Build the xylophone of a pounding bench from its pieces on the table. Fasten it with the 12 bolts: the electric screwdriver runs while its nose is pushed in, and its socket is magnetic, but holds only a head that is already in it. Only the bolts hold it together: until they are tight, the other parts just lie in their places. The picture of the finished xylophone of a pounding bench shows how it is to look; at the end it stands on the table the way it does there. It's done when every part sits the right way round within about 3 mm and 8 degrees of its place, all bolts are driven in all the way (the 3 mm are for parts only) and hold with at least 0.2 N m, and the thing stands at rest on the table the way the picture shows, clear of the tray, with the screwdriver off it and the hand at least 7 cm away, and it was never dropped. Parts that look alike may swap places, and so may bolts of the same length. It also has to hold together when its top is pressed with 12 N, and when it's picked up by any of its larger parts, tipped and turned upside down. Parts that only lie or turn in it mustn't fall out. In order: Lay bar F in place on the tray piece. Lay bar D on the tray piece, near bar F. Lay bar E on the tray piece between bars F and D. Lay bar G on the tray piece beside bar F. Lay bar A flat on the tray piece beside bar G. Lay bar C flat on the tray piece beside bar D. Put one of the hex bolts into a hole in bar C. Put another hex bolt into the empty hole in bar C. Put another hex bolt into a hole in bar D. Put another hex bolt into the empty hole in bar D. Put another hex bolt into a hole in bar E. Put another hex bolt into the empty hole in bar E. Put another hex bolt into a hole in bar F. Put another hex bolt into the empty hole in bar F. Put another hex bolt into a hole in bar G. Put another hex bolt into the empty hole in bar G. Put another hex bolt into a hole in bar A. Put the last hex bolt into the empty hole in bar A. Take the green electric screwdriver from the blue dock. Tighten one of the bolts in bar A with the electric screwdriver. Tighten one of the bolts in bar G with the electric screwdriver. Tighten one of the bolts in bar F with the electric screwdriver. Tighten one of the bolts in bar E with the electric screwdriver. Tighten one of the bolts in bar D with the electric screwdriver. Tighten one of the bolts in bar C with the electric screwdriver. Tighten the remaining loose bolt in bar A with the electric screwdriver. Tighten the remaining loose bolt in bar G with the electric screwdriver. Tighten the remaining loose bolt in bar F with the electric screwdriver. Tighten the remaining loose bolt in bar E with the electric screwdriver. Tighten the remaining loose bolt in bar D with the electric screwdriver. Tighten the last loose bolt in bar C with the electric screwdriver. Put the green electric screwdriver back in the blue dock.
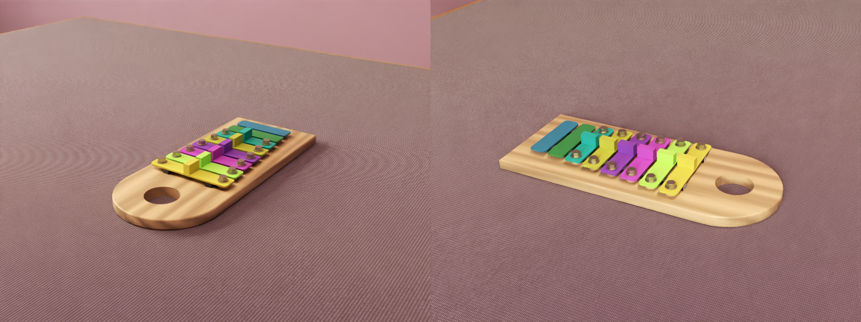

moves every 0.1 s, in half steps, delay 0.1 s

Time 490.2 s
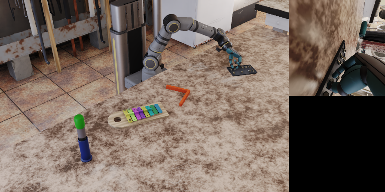C535 R625739655488567427599501485005t513527605i513552605m506537562e532678675

R498498492
R499498490i500499500
hold
hold
hold
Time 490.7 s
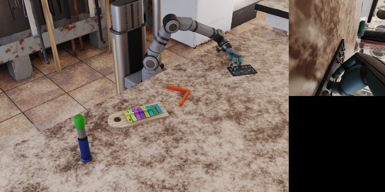C535 R625738654489567427599500485005t513527605i513552605m506537562e531677675

hold
hold
Ri500501500
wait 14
R498500499500502496500
R497500498497502482500
R497500498496500472500
R497500498497500475500
hold
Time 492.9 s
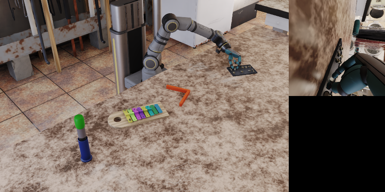C535 R625738654496567426598489485005t512527605i513552605m506537562e530676676

hold
hold
hold
Rt501505500i500496500
Rt501506500i500495500
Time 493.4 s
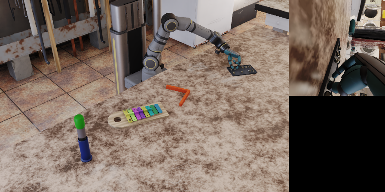C535 R625739654498567426598486485005t512527605i513552605m506537562e529676676

Rt501506500i501495500
Rt501502499i500498499
Rm500500499
hold
hold
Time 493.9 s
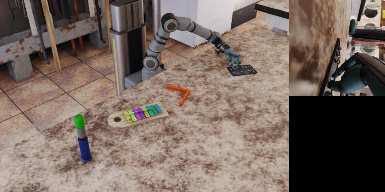C535 R625739654498567426598486485001t512530604i513550605m506537562e529676676

Rm500500499
hold
hold
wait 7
Rt500501500i500499500
Rt500499500i500501500
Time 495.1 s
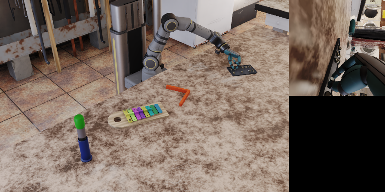C535 R625739654498567426598486485001t512529604i513550605m506537561e529676676

Rt500498500i500501500
Ri500501500
Ri500501500
hold
hold
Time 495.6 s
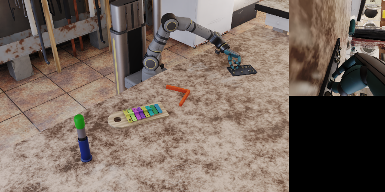C535 R625739654498567426598486485003t512528604i513551605m506537561e529676676

hold
hold
hold
R501500498500504504500
R502500497502508513500t501499500
R504500498503514518500
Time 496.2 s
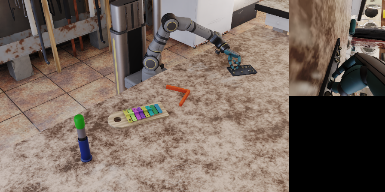C535 R625739654496567426598488484004t512528604i513551605m506537561e530676676

R504500498506516522500
R501500498505514519500
Rm500500501
hold
R499498497
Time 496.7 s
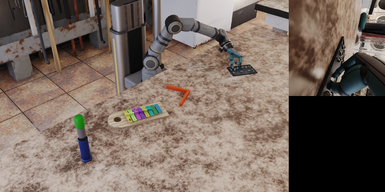C535 R625739654482567428597500475005t512527604i513552605m506537561e535679675

hold
hold
hold
Rm500500501
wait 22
R498500499499500497500
R499498497497500486500
R499498497492500474500
